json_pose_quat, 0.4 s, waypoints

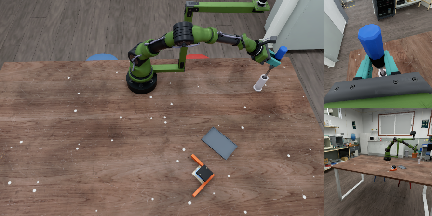R 59 647 225, 8 88 -47, 100 -9 0, 33. Camera 773 56 1013, -51 4 -86, 4 100 2
{"arm": {"position": [0.059, 0.647, 0.225], "rotation": [0.347, -0.634, -0.579, -0.377], "gripper": 0.033}}

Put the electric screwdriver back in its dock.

{"arm": {"position": [0.059, 0.646, 0.174], "rotation": [0.343, -0.631, -0.583, -0.380], "gripper": 0.000}}
